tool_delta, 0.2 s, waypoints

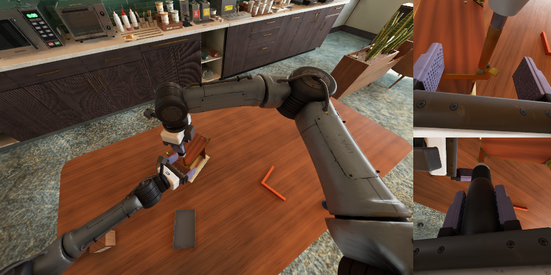R -86 392 259, -1 100 0, 28 0 96, 34. L -97 549 257, 61 26 75, 77 1 -63, 94. Base. Head -27 54. Camera 760, 0 81 59, 100 0 0

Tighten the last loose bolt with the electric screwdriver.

R500500499500500500466 L499500500500500499500 B500500500 E500500
